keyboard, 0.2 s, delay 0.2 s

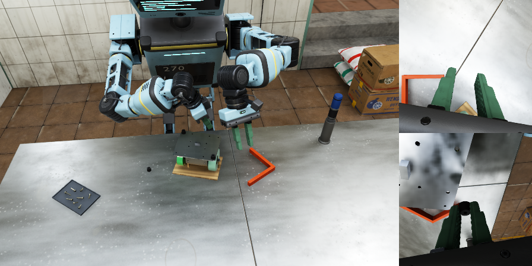R 11 789 913, 41 91 11, -24 0 97, 15. L 118 695 706, 18 90 -40, -91 0 -41, 27. Base. Camera 948, -2 67 74, 100 3 0

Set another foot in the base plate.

R> d5 f11 s3 x14
